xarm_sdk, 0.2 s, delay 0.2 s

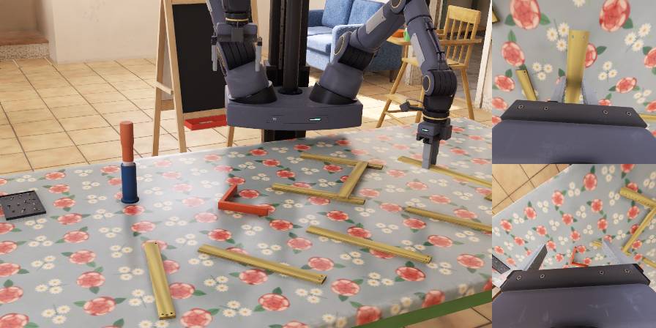R 391 -215 1074, 0 0 -100, 0 100 0, 110. L 572 314 849, 0 0 -100, -73 68 0, 30. Base. Camera 2143 -301 1446, -93 6 -36, 6 100 2
right.set_servo_cartesian([390.9, -215.1, 1074.0, -179.9, -0.2, 179.9])
right.set_gripper_position(850)
left.set_servo_cartesian([571.5, 314.1, 849.4, 179.8, 0.0, -133.1])
left.set_gripper_position(231)
base.move(0.0, 0.0, 0.0)

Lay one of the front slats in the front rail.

right.set_servo_cartesian([389.5, -215.6, 1074.5, -180.0, -0.1, 179.9])
left.set_servo_cartesian([570.3, 313.9, 850.4, 179.9, 0.0, -133.1])
left.set_gripper_position(163)
base.move(32.9, 5.8, -4.2)
